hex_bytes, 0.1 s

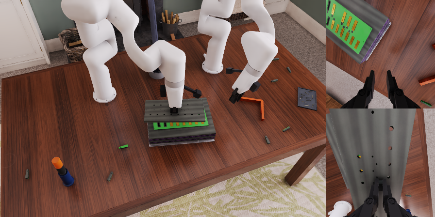R 51 879 732, 2 100 -4, 0 -4 -100, 7. L 336 913 824, -29 95 -11, 72 29 63, 26. Camera 1861, 0 77 64, 100 -1 0

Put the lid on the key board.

85A76C8DD81F7F57C1FFE800800800800800800B57
